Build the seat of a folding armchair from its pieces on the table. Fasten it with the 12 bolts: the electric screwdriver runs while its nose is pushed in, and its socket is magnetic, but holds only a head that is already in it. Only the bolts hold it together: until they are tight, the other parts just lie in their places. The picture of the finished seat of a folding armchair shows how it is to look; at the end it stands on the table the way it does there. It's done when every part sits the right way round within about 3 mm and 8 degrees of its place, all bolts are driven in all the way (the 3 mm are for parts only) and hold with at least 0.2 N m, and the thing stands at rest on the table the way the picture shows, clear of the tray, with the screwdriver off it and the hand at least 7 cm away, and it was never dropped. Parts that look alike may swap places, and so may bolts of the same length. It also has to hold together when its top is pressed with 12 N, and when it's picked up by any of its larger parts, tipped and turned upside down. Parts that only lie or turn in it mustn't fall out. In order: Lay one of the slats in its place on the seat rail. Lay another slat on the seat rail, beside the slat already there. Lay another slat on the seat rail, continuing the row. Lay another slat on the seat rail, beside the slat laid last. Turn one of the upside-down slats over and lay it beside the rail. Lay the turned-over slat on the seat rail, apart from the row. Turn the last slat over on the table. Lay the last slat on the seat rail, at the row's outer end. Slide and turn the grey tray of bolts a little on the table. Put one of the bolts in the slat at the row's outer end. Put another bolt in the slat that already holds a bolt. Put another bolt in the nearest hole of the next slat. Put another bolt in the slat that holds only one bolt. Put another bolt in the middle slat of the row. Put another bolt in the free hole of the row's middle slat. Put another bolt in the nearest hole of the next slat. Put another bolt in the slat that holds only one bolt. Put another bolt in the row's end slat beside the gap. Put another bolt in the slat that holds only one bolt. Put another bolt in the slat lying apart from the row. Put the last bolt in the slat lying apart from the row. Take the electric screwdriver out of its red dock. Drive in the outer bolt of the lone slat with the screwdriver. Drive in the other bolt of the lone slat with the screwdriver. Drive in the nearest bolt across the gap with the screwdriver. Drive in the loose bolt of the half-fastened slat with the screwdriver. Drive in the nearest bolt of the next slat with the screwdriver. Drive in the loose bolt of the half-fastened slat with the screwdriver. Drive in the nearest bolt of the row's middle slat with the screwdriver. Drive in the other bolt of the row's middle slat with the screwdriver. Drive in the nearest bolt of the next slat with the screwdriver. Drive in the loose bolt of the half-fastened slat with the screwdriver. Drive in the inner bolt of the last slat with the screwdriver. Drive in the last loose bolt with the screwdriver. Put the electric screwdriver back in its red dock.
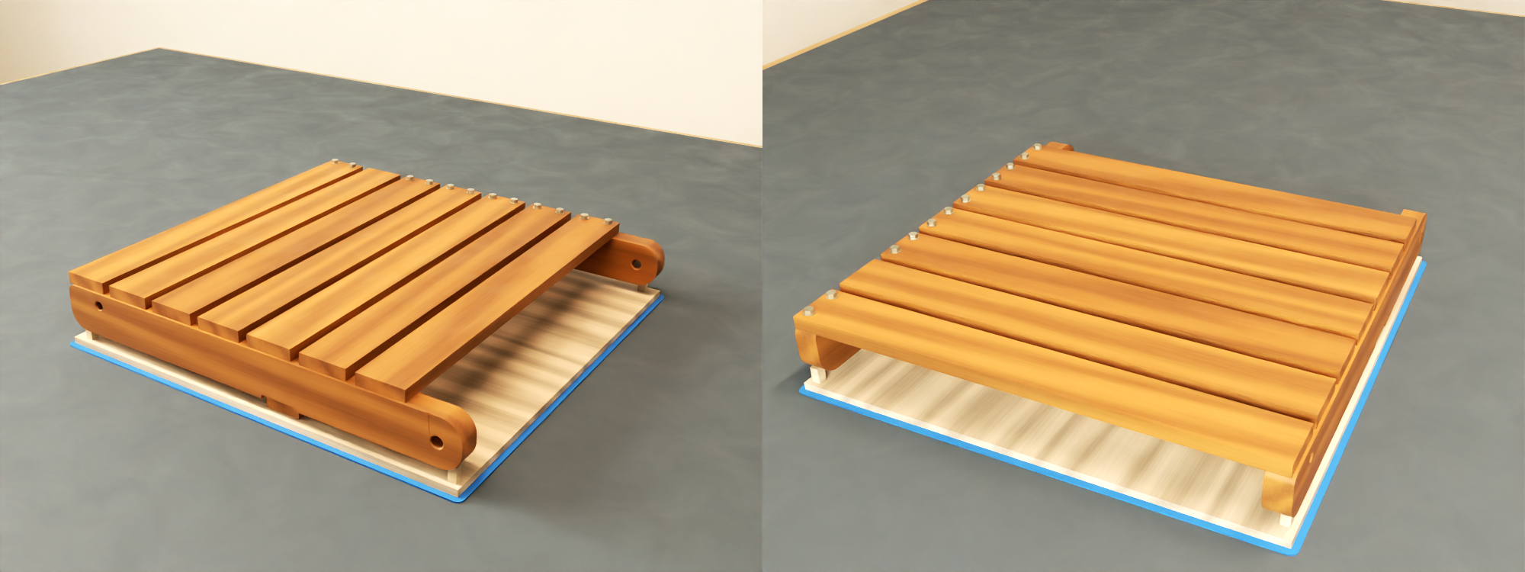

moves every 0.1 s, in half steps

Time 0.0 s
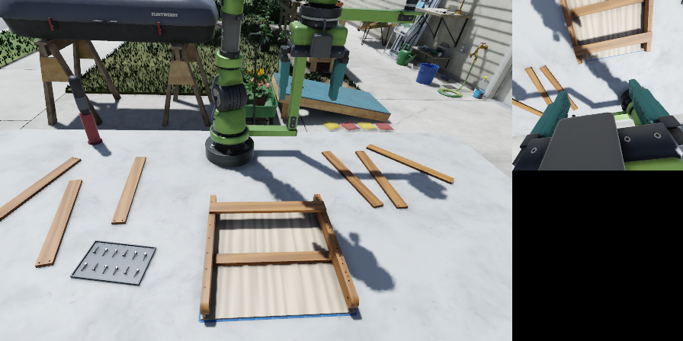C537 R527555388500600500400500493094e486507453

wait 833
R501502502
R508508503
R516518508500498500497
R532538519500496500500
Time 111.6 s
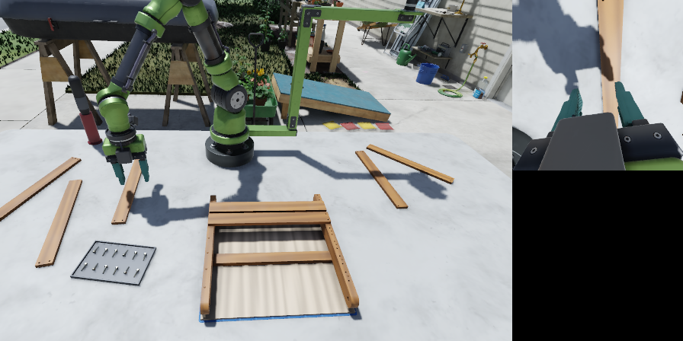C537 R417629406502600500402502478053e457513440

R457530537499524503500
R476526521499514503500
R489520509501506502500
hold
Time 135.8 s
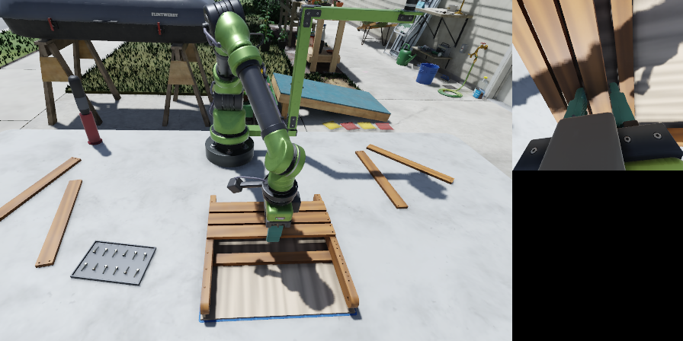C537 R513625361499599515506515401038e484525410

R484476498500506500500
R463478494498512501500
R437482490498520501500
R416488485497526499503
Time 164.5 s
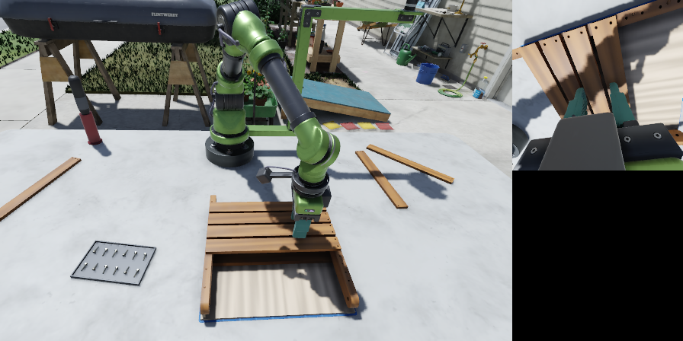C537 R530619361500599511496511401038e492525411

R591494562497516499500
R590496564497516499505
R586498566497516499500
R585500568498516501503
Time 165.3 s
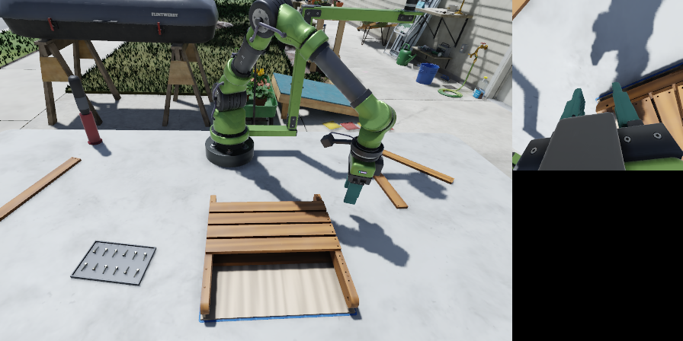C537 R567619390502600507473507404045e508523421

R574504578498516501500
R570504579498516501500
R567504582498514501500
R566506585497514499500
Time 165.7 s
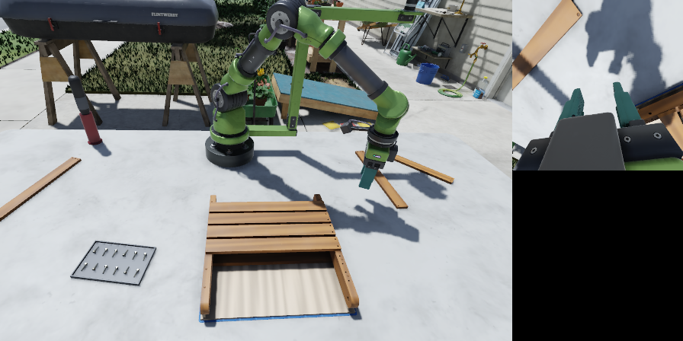C537 R582620407501600505463506407048e518524427

R565510588499516498500
R563510588500516500505
R561510587498514501500
R561510587498514501500e542526517
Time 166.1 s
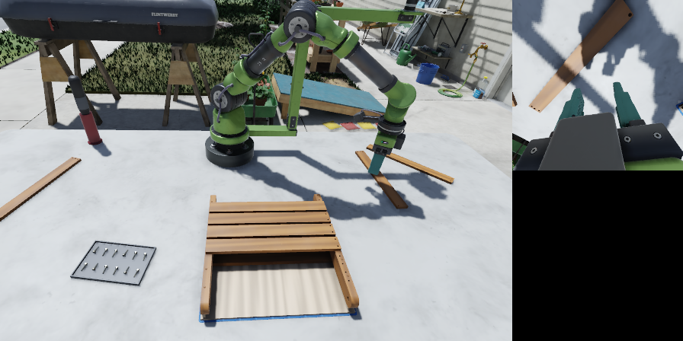C537 R596622426502600504453504412049e527527434

R558512591498514501500e538532503
R552512593498516501497e540536503
R549514597498514501500e542540508
R547516595498514501500e544544512
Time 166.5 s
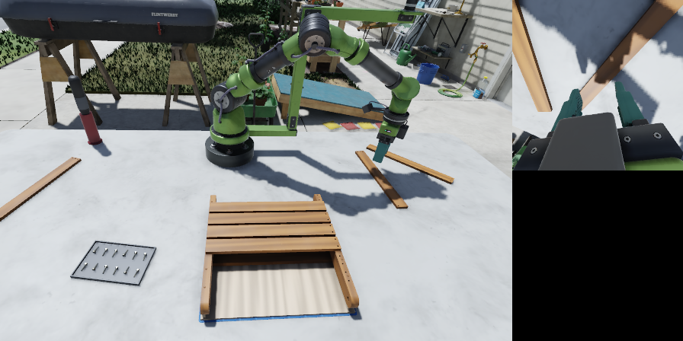C537 R607624445501600502443502418053e536535436

R545518596498516501500e546550517
R543520597498516501500e549560519
R539524592500514500500e549574508
R532528582500510500500e546592496
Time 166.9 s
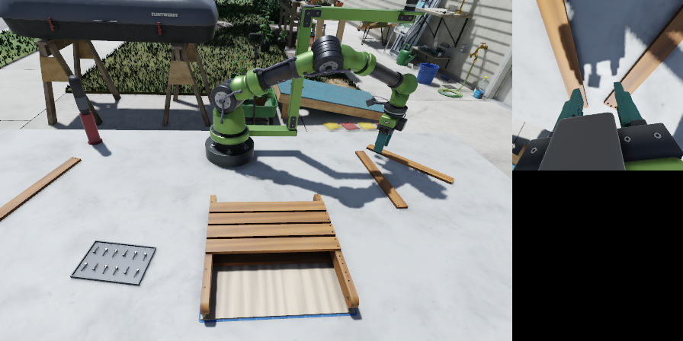C537 R616629466500600501435500424050e547548439

R522526558499508498500e536588492
R516522532499506498500e523564493
R507514512
R502506504
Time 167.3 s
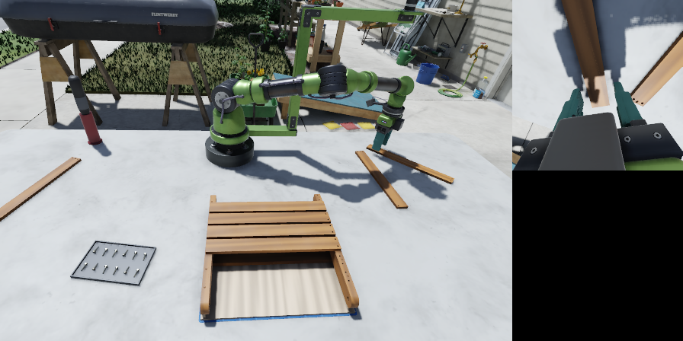C537 R619633475500600500431500427050e552562438

hold
R500500500500500500500
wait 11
R502502499500500500497
R502508499e503512497
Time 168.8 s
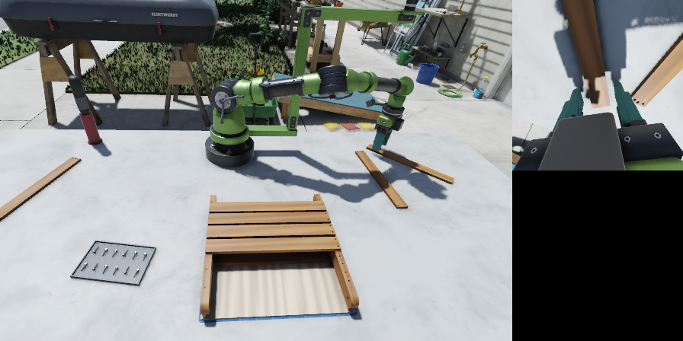C537 R620634475500600500431500427050e552562438

R500516500500500500504
R500518500
R501516502
R501510502
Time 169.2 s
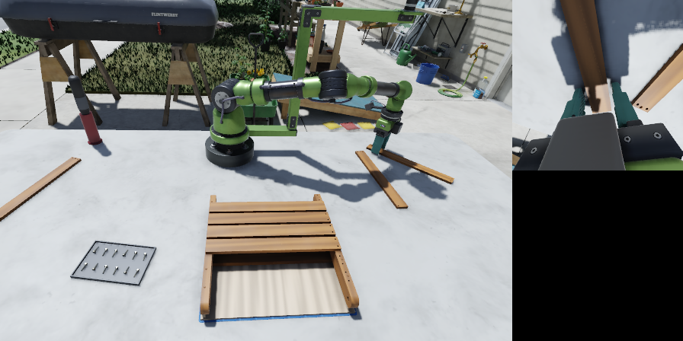C537 R620637475500600500431500427044e553565438

hold
R500500500500500500460
R500500500500500500460
R500500500500500500467
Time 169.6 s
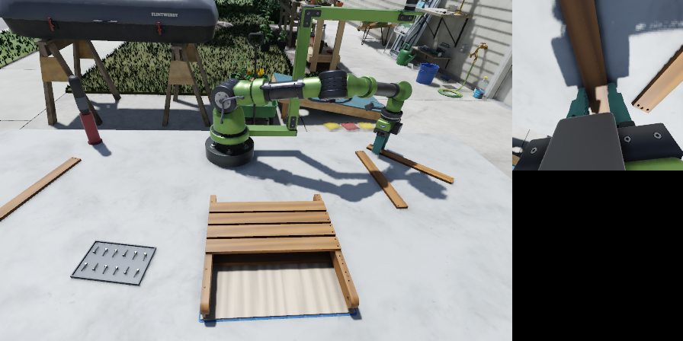C537 R620637475500600500431500427032e553565438

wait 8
R499496498
R500486496
R496472484
R489458463e482476468
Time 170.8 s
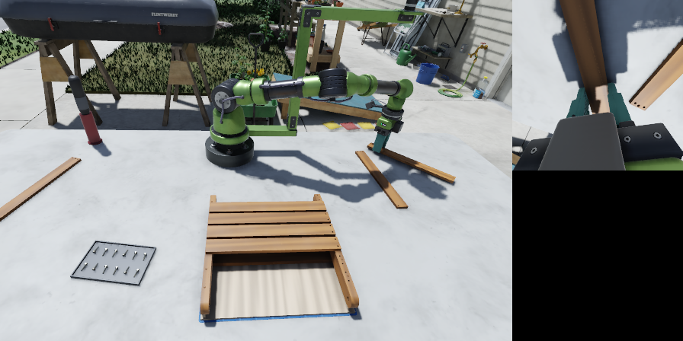C537 R619634473500600500431500427032e552563437

R480452443500498500500
R473452425500494500500
R464458415500492500500
R458468411502490499500
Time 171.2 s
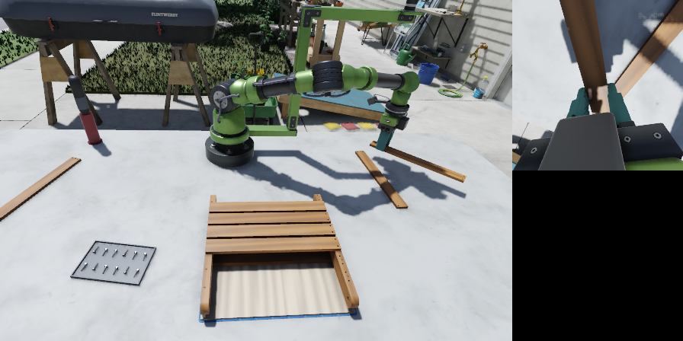C537 R614625459500600501434501425032e544555425

R454474411502488499500e442474433
R454478411500488500500
R451480410500488500500
R449482411502488499500e434482447
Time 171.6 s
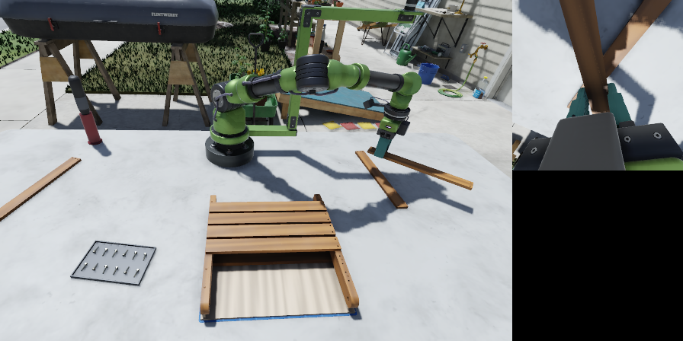C537 R604620439501600502441502419032e531550412

R448486413502488499500
R445488415502486499500
R442488414502486499500e429488460
R438486415502486499500
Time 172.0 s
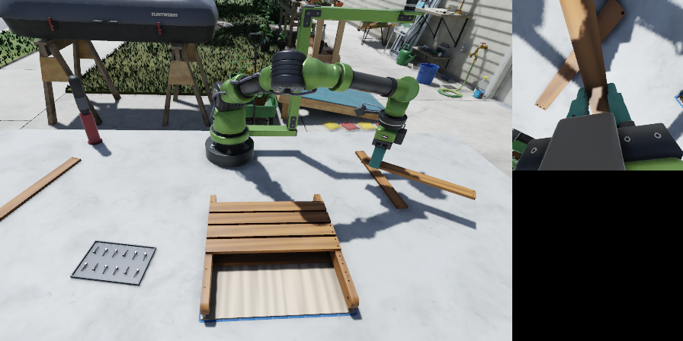C537 R592617421502600504450505414032e516547402

R436486414500486500500
R434488415500486500500
R433492418502486499500e427496476
R430494421502486499500
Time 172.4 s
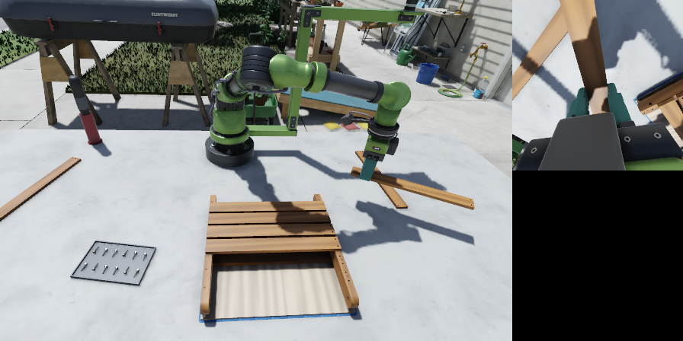C537 R578614403503600506459506409032e500544396

R426496422502486499500
R425498425503486501500
R426498427503486501500e436502492
R424496428502486499500
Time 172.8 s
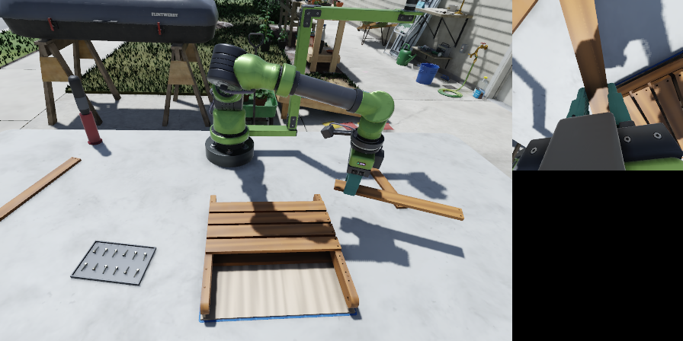C537 R562614387502600508469508405032e485544394

R422496428502486499500
R421496431502486499500
R418498433502486499500e445504504
R416500435503486501500
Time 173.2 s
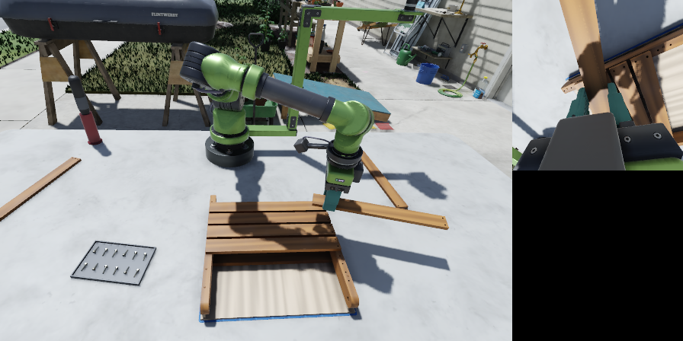C537 R545613372502599510479510403032e472544394

R417502437503486501500
R414502440500486500500e456504508
R411502442500486500500
R410502447502486499500
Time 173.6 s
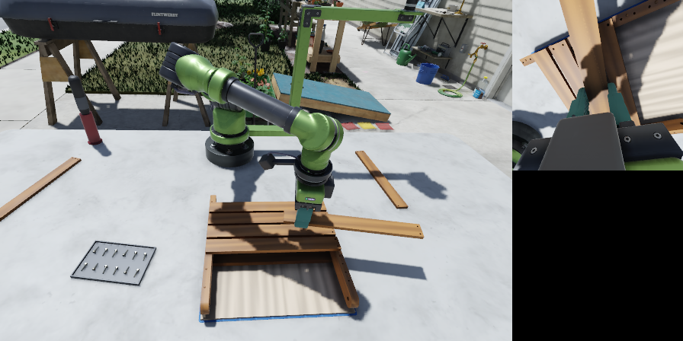C537 R526613359501599511490511401032e462545396

R409504449503486501500
R412506450503486501500e469510504
R412508450502486499500
R409512454502486499500
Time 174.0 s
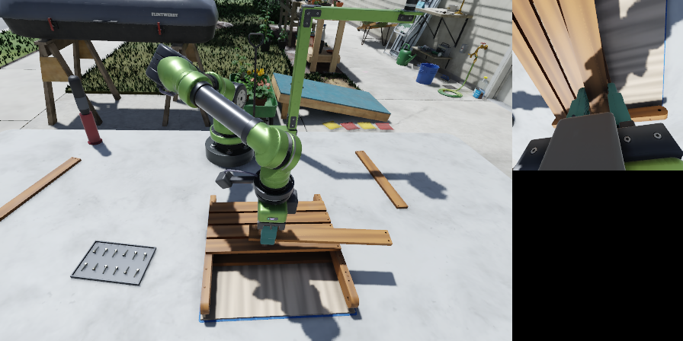C537 R507615348501599514500514401032e455546397

R411516457501488502500
R417524463501492502500e476520499
R432528472500496500500
R458526483
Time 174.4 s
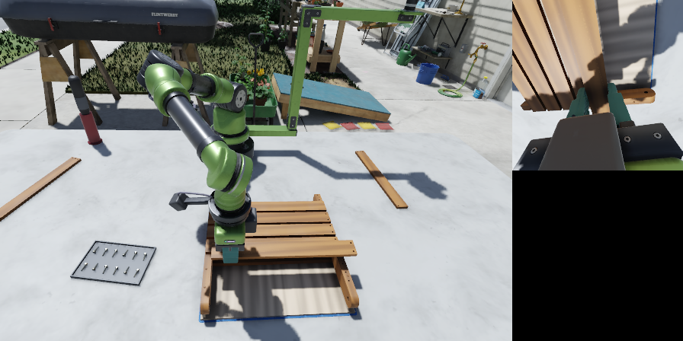C537 R490619340499599515507515401032e450550398

R479520491
hold
hold
hold
hold
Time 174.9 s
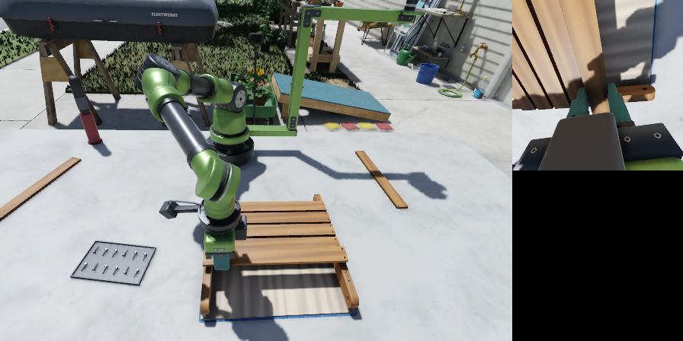C537 R487622339499599514507514401032e449551397

hold
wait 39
R500502500
R502508499
R502512499
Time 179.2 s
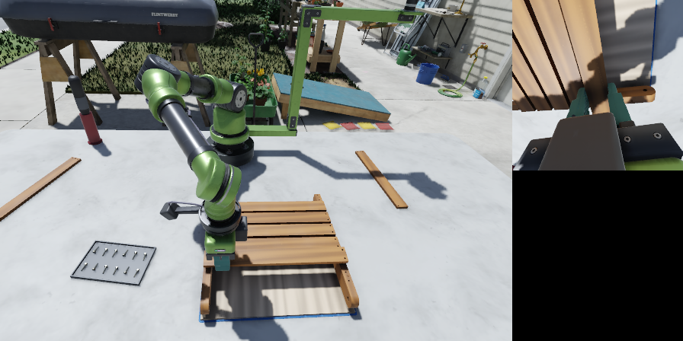C537 R487623339499599514507514401032e449551397

R502512499
R500512500
R500510500501500502500
R500508500
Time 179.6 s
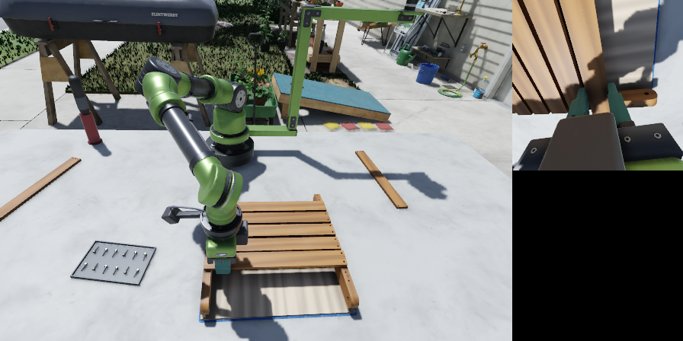C537 R487625339498599514507515401032e450553397

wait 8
R500500500500500500514
R500500500500500500506
hold
hold
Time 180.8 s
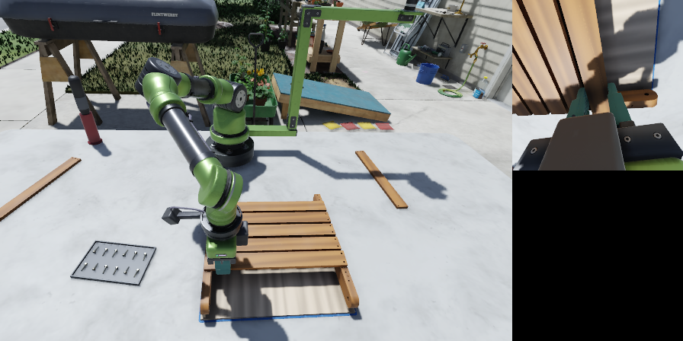C537 R487625339499599514507514401038e450553396

hold
hold
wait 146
R500494500
R501484502
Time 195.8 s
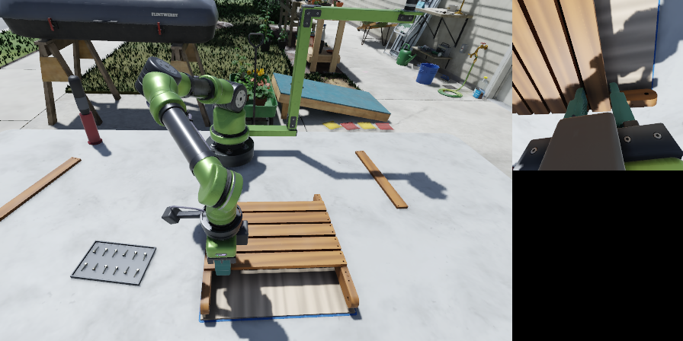C537 R487625339499599514507514401038e450553396

R512478508500504500500
R531476517501510497500
R555480529500516494500e496492506
R577486539497522493505
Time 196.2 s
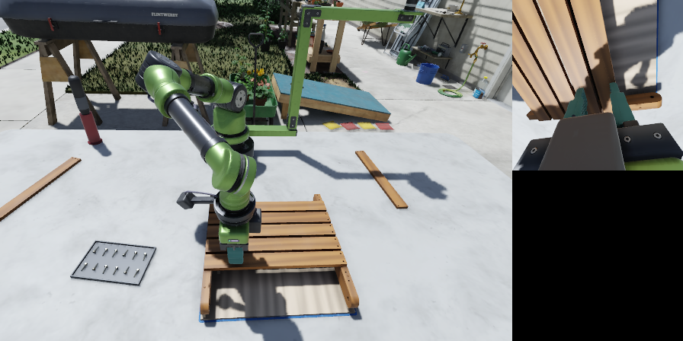C537 R496620344503599514498514401038e450550398

R589492547496526491500
R598494552498526490503e502498499
R599494554498526490500
R598494557496528491500
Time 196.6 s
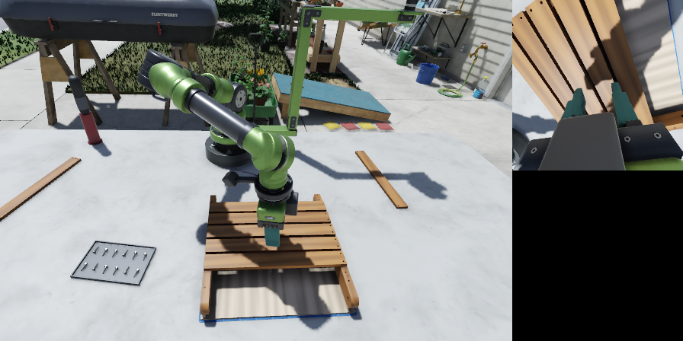C537 R517619355511599510480512403043e451549398

R593494561494528492500e510496498
R587494563496528491503
R585496564496528491500
R586498566494526492504e526492494
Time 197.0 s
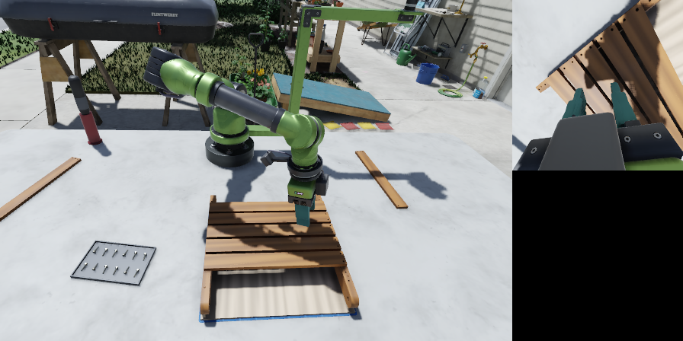C537 R535618368518598503461510408041e454547397

R582500567494526492500
R581500570494528492506
R580502573493528494500e549486493
R577506574493526494500
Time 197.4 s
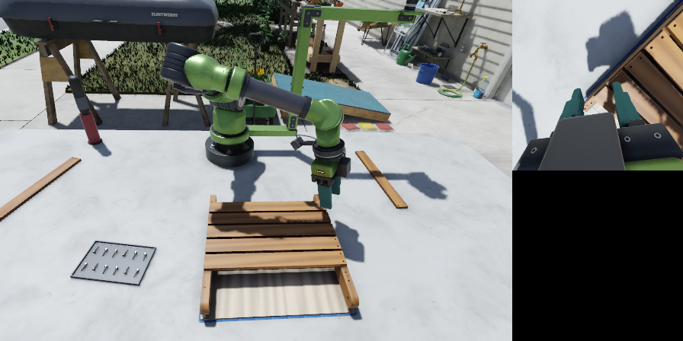C537 R553618384523597494445508417047e463544396

R573506576492526492500
R568502580492528492500
R567502582493528494500e579478508
R567504582493528494503
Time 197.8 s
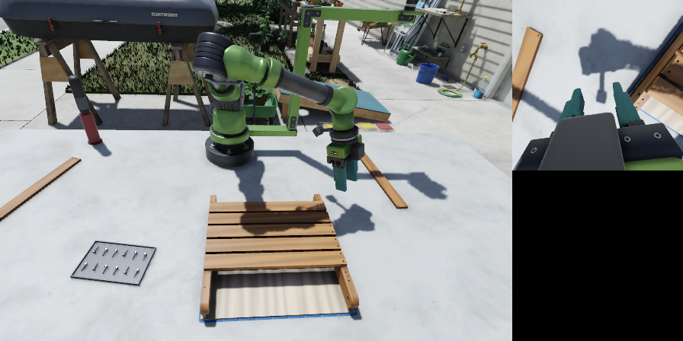C537 R568619401524596483430506429047e479539397

R565506583493528494500
R562506587491526495500
R559506590492526497500e606492531
R556508592492528497500
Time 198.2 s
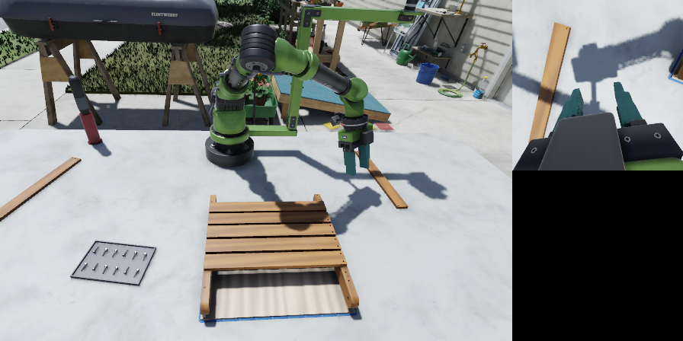C537 R581621420522594473417504444050e501536402

R553510590492528497500
R551510591492526497500
R548512593490526498500e601516564
R545516596490526498500
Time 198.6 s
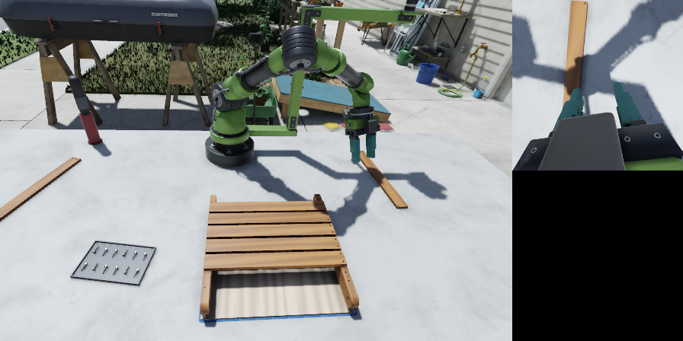C537 R591623439517591462407502462050e524538415

R541520598490526498500
R536522596491526499500
R532524591491526499500e574540584
R527526584493522499500e565554572
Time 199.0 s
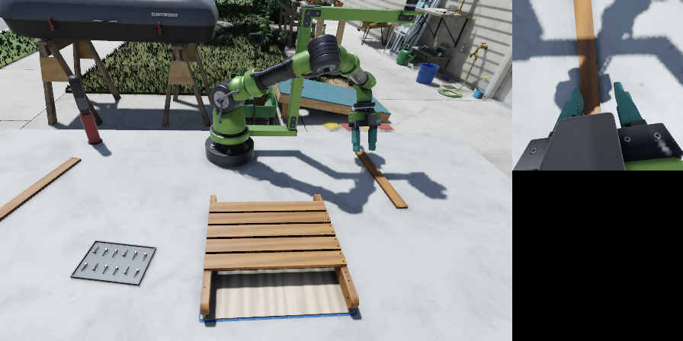C537 R599628459509588453402500481050e542544433

R520526563494516500500e549558545
R510524535496510500500e532556515
R506518515
hold
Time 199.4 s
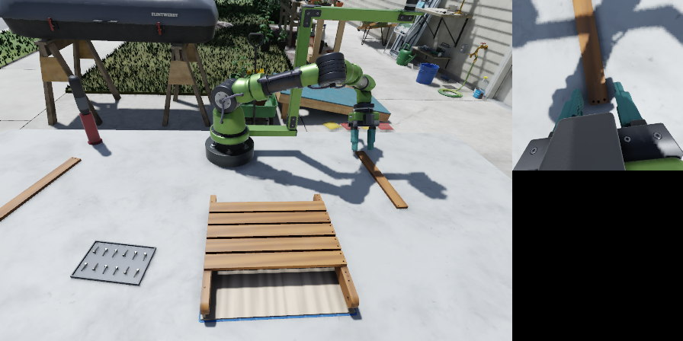C537 R601632466506586450401500487050e550555439

hold
hold
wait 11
R500504500500500500497e502510495
R500510500500500500496
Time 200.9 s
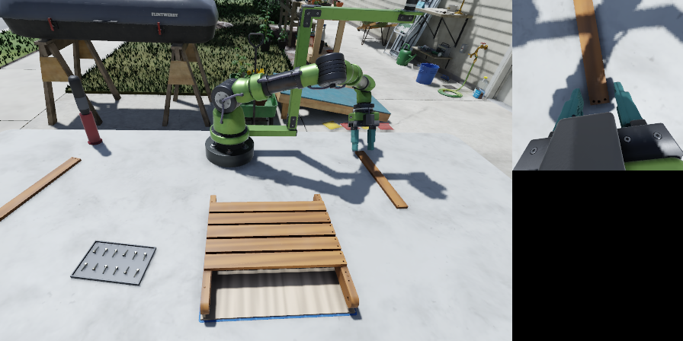C537 R601633466507586450401500487050e550556439

R500516500500500500509
R503518501e507520495
R501516502500500500497
R500508500
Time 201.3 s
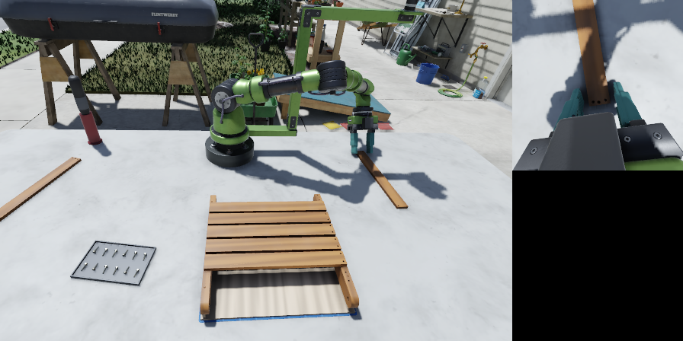C537 R601636466506586450401500487049e552560438

hold
R500500500500500500497
hold
R500500500500500500497
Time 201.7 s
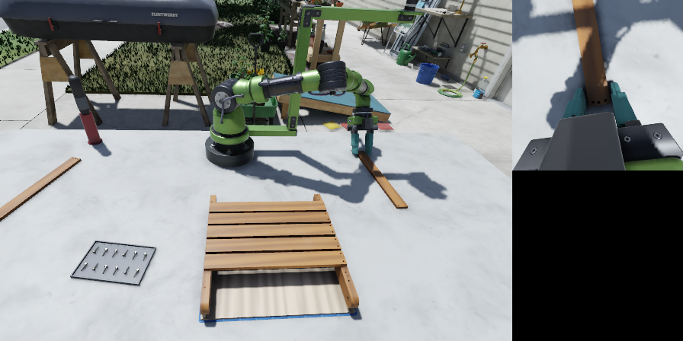C537 R601636466506586450401500487041e552560438

hold
R500500500500500500497
hold
R500500500500500500497
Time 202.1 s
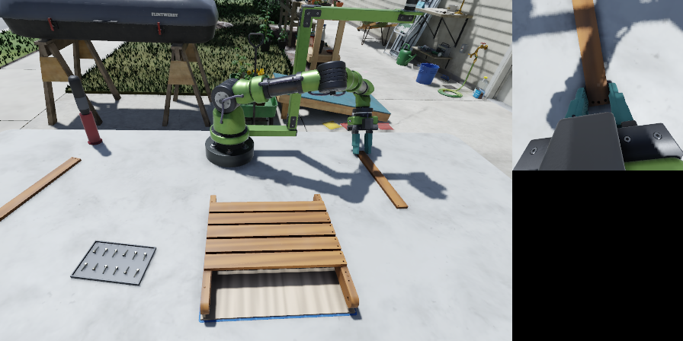C537 R601636466506586450401500487035e552560438

hold
hold
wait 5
R499496498
R499486498503500501500e496502486
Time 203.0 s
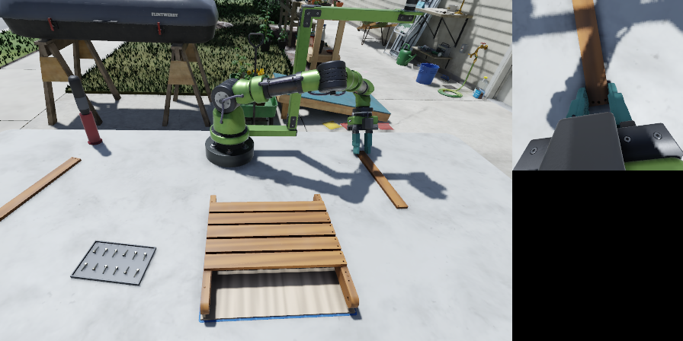C537 R601636466506587450401500487033e551559438

R500468494507500501500
R498446484512498502500e478480464
R496428469513496501500
R492422456514494503500
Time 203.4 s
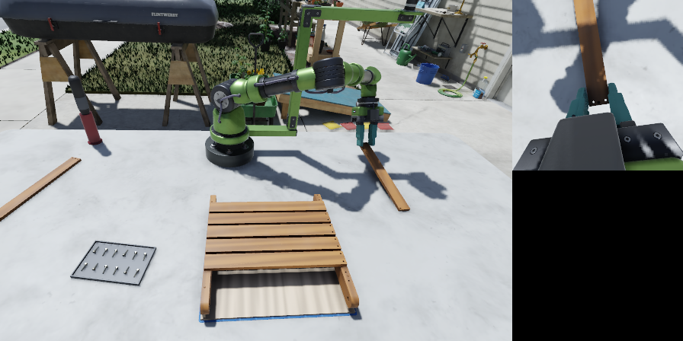C537 R601623461507591458401500485033e547555431

R493422447514492503500
R492426440514492503500
R491428437512490504500
R488432431512488504500
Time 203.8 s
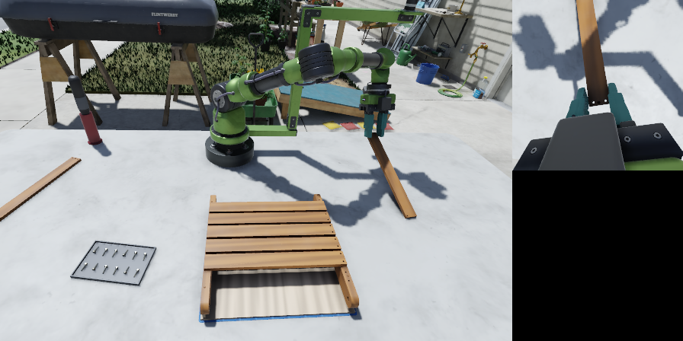C537 R599607448507595468403500477033e535546420

R487432427512488504500
R488434425512486504500
R488434425512484504500e448480470
R489434427511482506500
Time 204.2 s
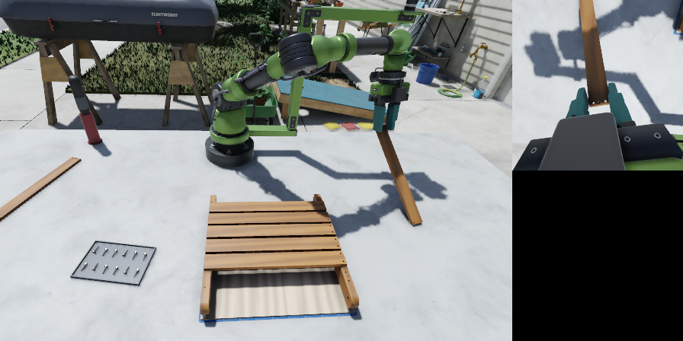C537 R596593432508597479406500467033e523540412

R488434429511482506500
R488432431511480506500
R488430431511476506500e475484497
R488426436512476508500
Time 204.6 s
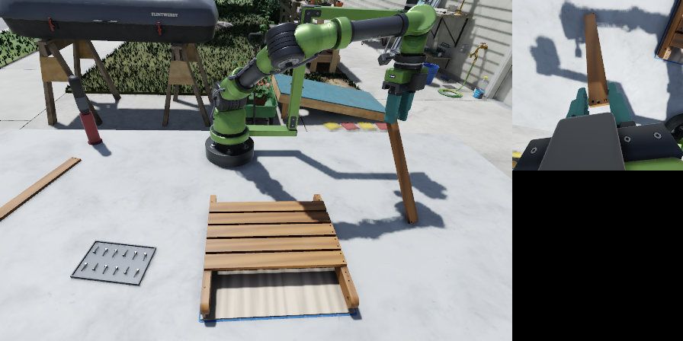C537 R593578418506599489412500452033e515536410

R491424443512482508500
R494422459512490508500
R495426474512496508500
R497444488509498505500
